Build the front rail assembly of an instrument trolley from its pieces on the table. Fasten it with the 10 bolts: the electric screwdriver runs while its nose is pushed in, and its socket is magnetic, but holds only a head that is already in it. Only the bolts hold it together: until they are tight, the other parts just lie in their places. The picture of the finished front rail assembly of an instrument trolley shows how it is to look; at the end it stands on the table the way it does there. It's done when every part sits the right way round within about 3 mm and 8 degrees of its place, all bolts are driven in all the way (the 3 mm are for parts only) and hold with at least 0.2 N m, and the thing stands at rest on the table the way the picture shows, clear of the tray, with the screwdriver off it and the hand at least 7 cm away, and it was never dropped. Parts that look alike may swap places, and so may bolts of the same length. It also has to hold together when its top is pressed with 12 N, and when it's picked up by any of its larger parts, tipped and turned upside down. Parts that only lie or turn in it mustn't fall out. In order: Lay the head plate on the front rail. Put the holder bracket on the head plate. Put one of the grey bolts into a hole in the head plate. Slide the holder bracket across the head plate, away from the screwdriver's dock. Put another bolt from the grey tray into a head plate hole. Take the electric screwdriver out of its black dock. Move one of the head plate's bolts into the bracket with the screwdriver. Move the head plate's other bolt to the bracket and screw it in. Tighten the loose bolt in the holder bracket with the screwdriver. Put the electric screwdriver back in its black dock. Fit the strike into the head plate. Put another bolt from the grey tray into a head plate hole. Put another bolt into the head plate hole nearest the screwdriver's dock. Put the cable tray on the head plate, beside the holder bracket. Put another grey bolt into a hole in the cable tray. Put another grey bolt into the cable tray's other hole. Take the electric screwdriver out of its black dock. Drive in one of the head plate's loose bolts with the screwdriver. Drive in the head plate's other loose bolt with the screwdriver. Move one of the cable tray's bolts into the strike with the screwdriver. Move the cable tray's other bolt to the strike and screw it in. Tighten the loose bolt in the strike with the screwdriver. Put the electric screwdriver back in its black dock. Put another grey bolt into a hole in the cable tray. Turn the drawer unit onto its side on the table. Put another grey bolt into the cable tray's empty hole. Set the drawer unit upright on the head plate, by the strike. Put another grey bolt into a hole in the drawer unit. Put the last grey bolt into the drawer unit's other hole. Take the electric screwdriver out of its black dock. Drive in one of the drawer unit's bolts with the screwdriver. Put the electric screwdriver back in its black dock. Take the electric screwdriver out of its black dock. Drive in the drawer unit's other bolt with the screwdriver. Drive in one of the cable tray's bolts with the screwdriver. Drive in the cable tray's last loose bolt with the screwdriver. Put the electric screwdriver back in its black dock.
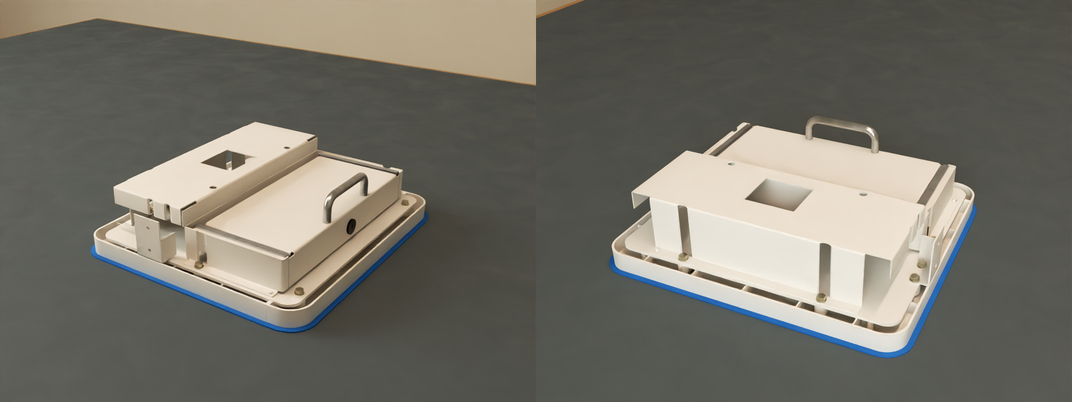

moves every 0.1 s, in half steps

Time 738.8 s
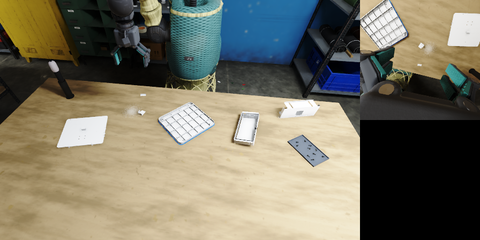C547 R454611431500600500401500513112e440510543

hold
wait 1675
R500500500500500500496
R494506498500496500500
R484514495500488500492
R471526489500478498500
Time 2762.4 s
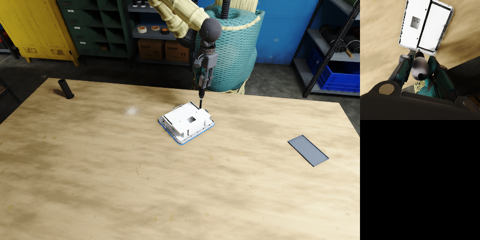C547 R530636433496600498438499578032e452543516

hold
R500508500
hold
R500508500
hold
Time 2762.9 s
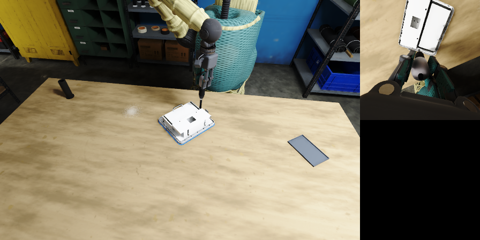C547 R530637433495600498438499578032e453543516

hold
hold
R500506498
hold
hold
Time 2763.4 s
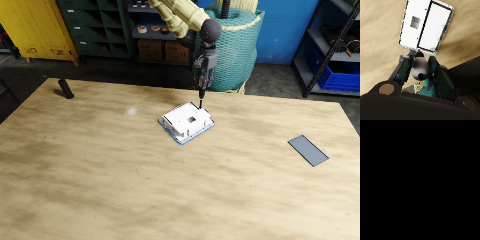C547 R530637433496600498438499578032e452543516

hold
hold
hold
hold
hold
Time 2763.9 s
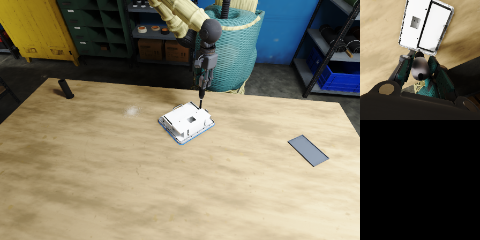C547 R530637433496600498438499578033e452543516

hold
hold
hold
hold
hold
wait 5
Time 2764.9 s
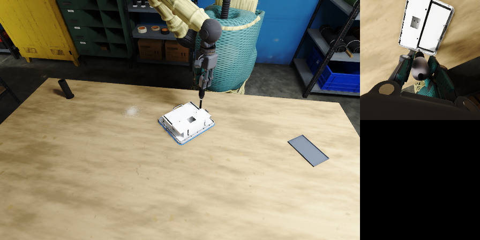C547 R530637433496600498438499578033e453543516

R502494500
R502472502e495496512
R502466504
R500476504
hold
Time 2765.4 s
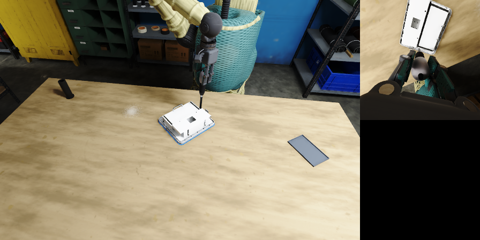C547 R530632433496600497438500578033e452542518

hold
hold
hold
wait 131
R502492500
R502480500
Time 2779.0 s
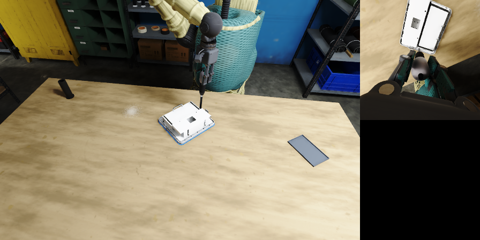C547 R530631433496600498438499578033e452542518

R502462498500504500500
R503442488500510500500e512488511
R505434476500518500500
R504452464502526500500
R504472456502532502500e539488480
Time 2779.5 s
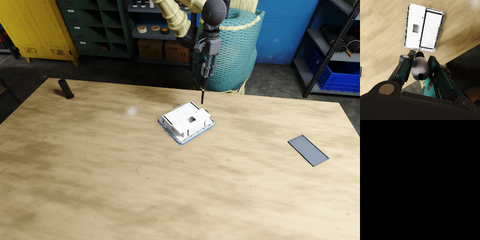C547 R531618427496600499451498587033e457538520

R506490450502536502500
R506498450500536502500
R506498450500536502500
R506496452500538502500e541496470
R506498450500536502500
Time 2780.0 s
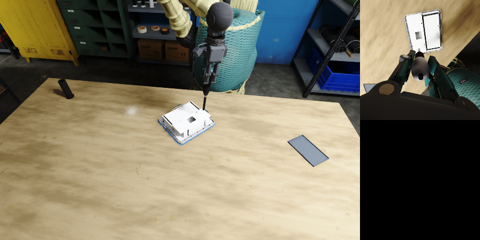C547 R533617414494600503485496599033e469536511

R506504452500536502500
R508518456500534502500
R508534462498530502500
R503548472498522500500e517512471
R501548484500514500500
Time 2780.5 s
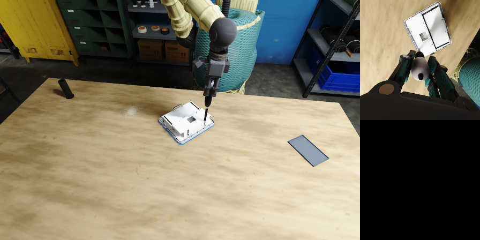C547 R534626404494600504512496599033e479537503

R500538492500506500500
R502524498
R502510502
hold
hold
hold
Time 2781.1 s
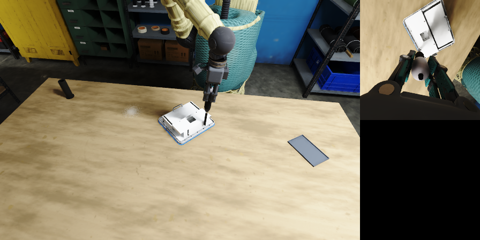C547 R534631403494600504513496599033e480539501

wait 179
R502498500
R504500504
R506504510
R505508512e496500502
R506510510
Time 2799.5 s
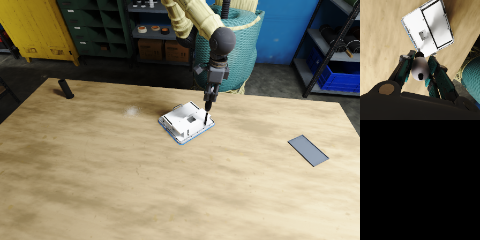C547 R535632405494600504513496599033e480538501

R502510506
R500508504
hold
hold
hold
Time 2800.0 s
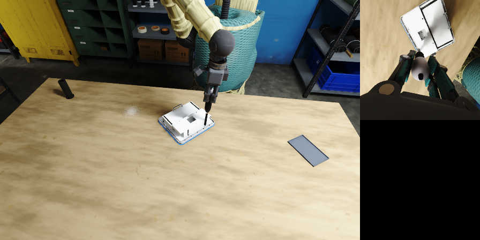C547 R535634406494600504513496599033e479539501

hold
hold
hold
hold
hold
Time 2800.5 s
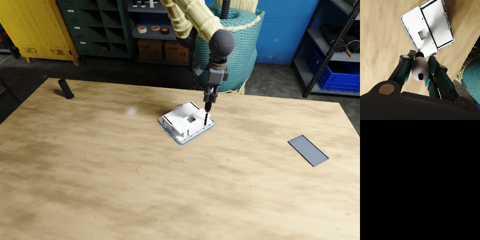C547 R535634406494600504513496599033e479539501

hold
R502502502
hold
R502502500
hold
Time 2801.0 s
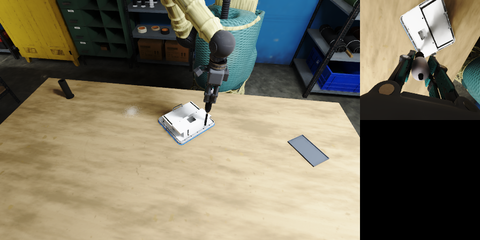C547 R536635406494600504513496599033e480539501

R500500500
R500500500500496500500
R500500502500482500500
R500500502500470500500e476512495
R500500502500464500500
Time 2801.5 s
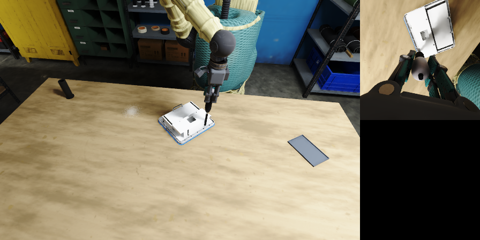C547 R536635406493600503497497600033e477540500

R500500500502464500500
R502500500502466500500
R502500502500466500500e476516493
R502500502500464500500
R500500502500464500500
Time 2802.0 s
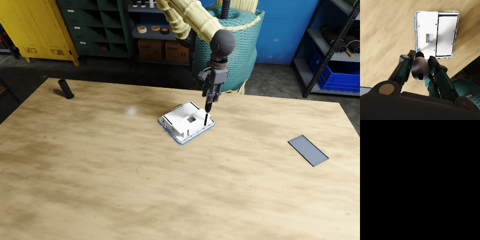C547 R536635406493600501464496593033e472544498

R502498502500466500500
R502496502500466500500e476514495
R500498502500466500500
R498500500500472500500
R500498500500484500500
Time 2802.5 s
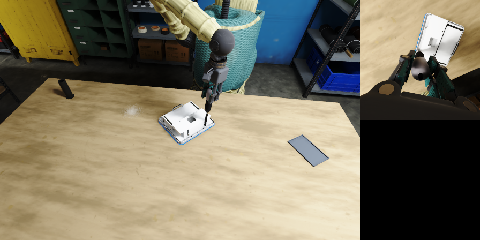C547 R536635406493600499439497579033e466547497

hold
hold
R500500502
hold
hold
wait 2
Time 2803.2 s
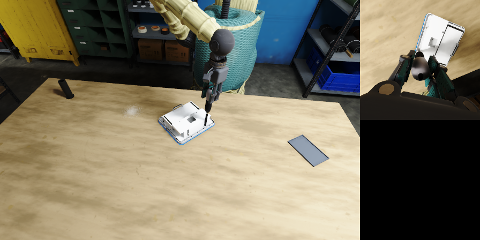C547 R536635407493600499438497578033e466547497

hold
hold
hold
hold
hold
R502500500
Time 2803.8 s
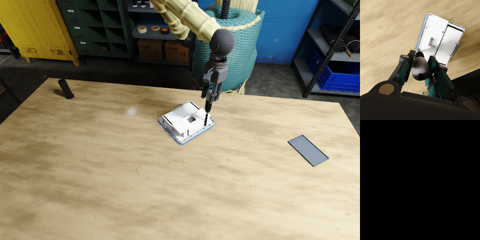C547 R536635407493600499438497578033e466547497

hold
R500500500
hold
hold
hold
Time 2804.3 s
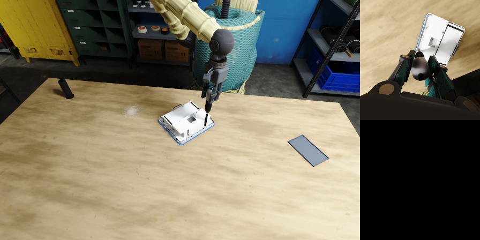C547 R536635407493600499438497578033e466547497

hold
hold
hold
hold
hold
hold
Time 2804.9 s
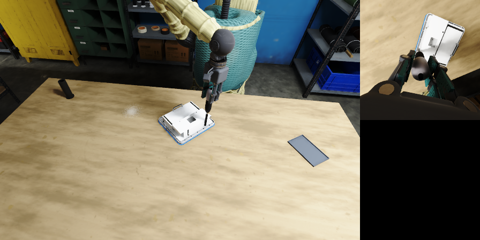C547 R536635407493600499438497578033e466547497

hold
hold
hold
hold
hold
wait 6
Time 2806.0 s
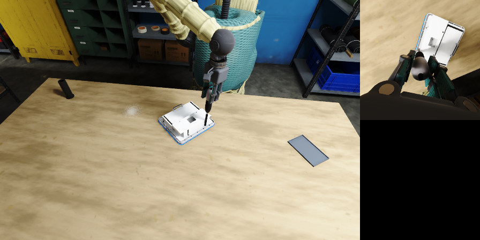C547 R536635407493600499438497578033e466547497

hold
hold
hold
hold
hold
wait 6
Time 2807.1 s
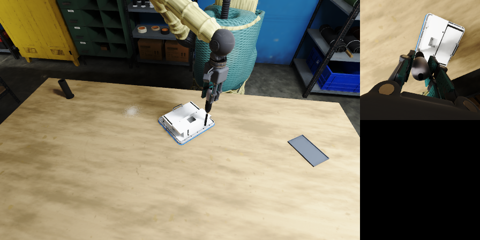C547 R536635407493600499438497578033e466547497

hold
hold
hold
hold
hold
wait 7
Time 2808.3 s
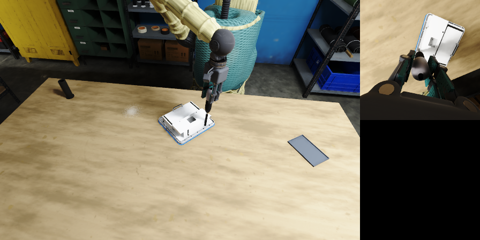C547 R536635407493600499438497578033e466547497

hold
hold
hold
hold
hold
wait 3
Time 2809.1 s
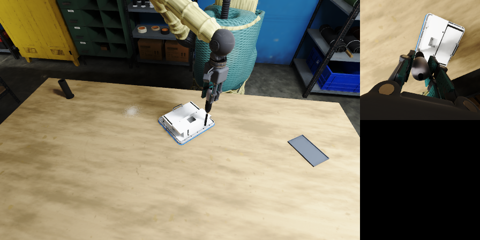C547 R536635407493600499438497578033e466547497

hold
hold
hold
hold
hold
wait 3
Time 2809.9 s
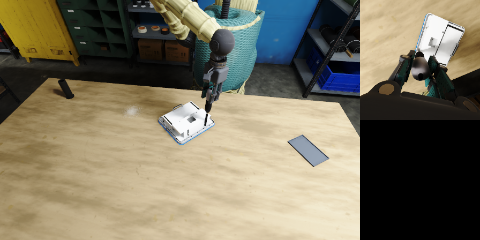C547 R536635407493600499438497578033e466547497

hold
hold
hold
hold
hold
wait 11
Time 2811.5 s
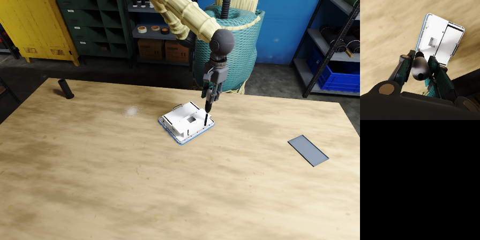C547 R536635407493600499438497578033e466547497

hold
hold
hold
hold
hold
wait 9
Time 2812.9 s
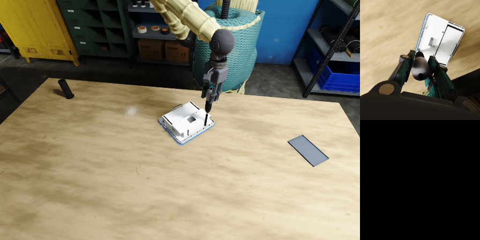C547 R536635407493600499438497578033e466547497

hold
hold
hold
hold
hold
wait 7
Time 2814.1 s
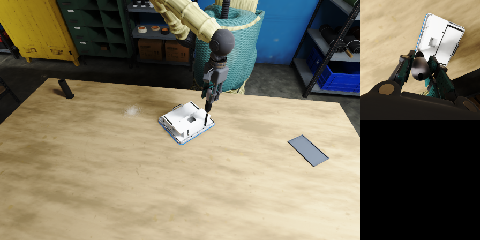C547 R536635407493600499438497578033e466547497

hold
hold
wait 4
R500502500
R500506500
R500508498
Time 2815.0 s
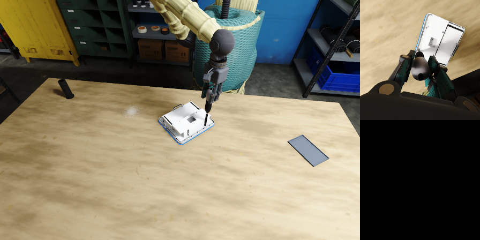C547 R536636407493600499438497578033e466547497

R500510498
R500510500
hold
hold
hold
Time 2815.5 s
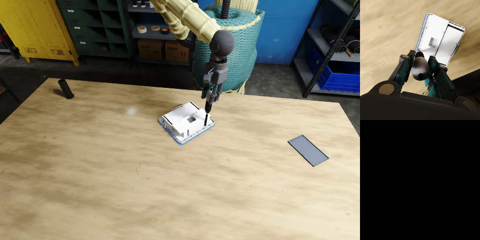C547 R536636407493600499438496578033e466547497

R500508500
hold
hold
Re494508496
hold
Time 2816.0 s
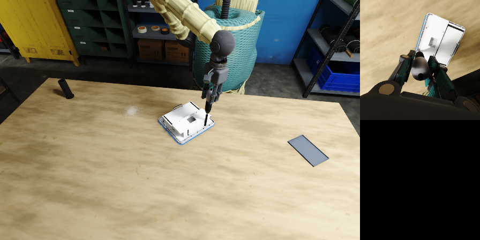C547 R536636407493600499438496578033e466548497

hold
R500508500
hold
hold
hold
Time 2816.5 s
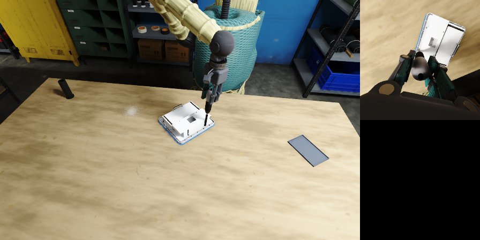C547 R536636407493600499438497578033e465548497

R500508500
hold
R500508500
hold
hold
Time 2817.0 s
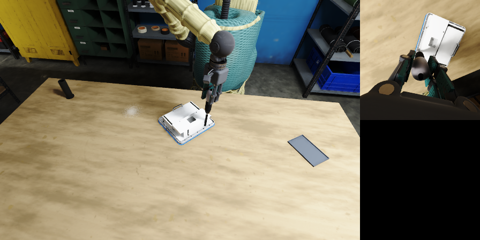C547 R536637407493600499438497578033e465548497

R500508500
hold
hold
hold
R500508498
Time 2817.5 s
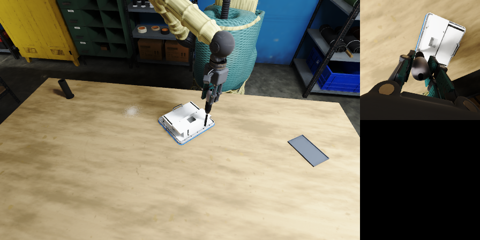C547 R536637407493600499438497578033e466548497

hold
hold
hold
hold
hold
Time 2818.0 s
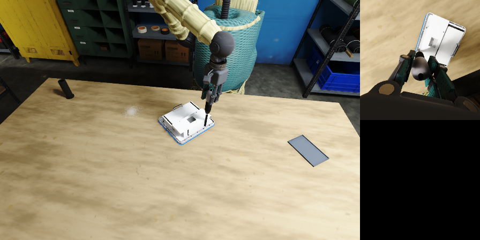C547 R536637407493600499438496578033e466548496

R500506500
hold
hold
hold
hold
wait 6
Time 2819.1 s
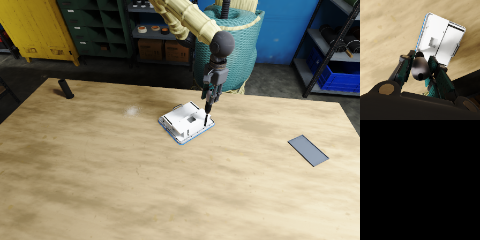C547 R536637407493600499438496578033e466548496

R500500498
R498478498
R498462496
R500470498
R502486500
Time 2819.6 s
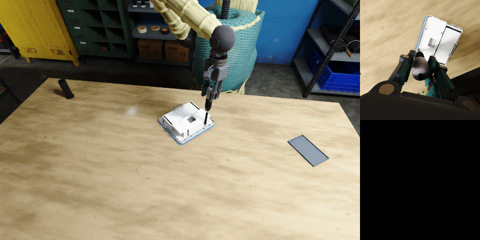C547 R536632406493600499438497578033e466546498

hold
hold
hold
hold
hold
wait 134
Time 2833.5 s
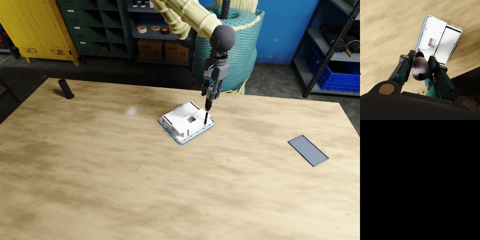C547 R536632406493600499438496578033e466546498

R502488500e496502500
R504474500
R498454496500506500500
R489438487500514500500e510486510
R479442479500522500500
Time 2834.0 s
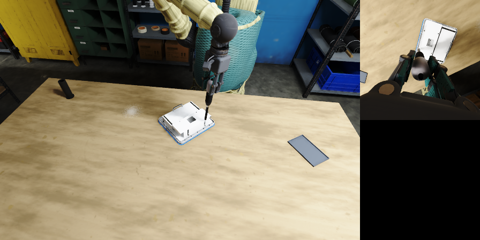C547 R535621404493600500444496583033e467545500

R471464477502530500500
R467482474502534502500
R467492474500536502500e510500496
R465498474500536502500
R461500472500536500500
